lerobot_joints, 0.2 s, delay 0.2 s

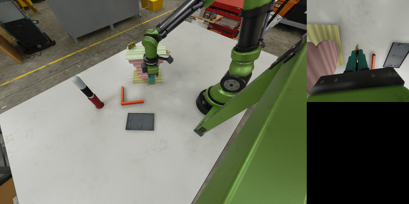R joints -3 19 29 116 -25 56 -36, 318 179 859, 0 2 -100, -86 51 2, 9. Camera 28 452 1291, 36 -36 -86, -71 -71 0
{"j1.pos": -3.4, "j2.pos": 18.7, "j3.pos": 29.1, "j4.pos": 115.7, "j5.pos": -25.1, "j6.pos": 56.0, "j7.pos": -36.1, "grip.pos": 9}

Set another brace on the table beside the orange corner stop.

{"j1.pos": -7.5, "j2.pos": 25.6, "j3.pos": 26.0, "j4.pos": 117.9, "j5.pos": -28.9, "j6.pos": 46.2, "j7.pos": -27.6, "grip.pos": 7}
